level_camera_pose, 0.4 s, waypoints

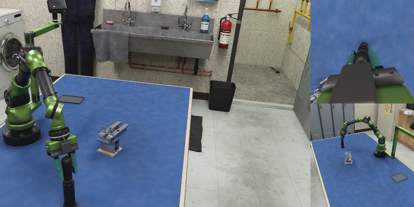R -259 684 866, 21 95 -25, -79 1 -61, 40. Camera 832, 3 42 91, 100 -6 0
R435671466521595475421501439040

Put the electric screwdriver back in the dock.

R436671465519595476421501439000
